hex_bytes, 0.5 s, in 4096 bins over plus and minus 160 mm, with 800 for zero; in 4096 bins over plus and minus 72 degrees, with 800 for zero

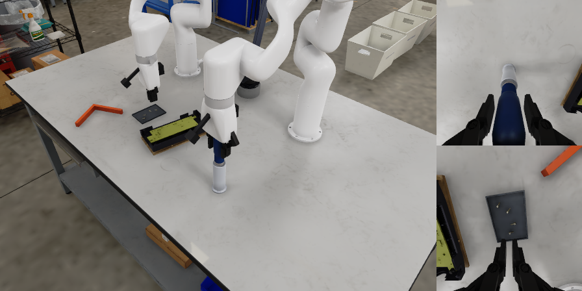R -257 733 1133, 0 100 0, -54 0 84, 9. L 3 638 728, 0 100 0, -66 0 75, 48. Camera 818, 0 66 75, 100 0 0

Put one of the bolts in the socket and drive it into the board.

800800800800800800E448057FC8498007FB7FFE91
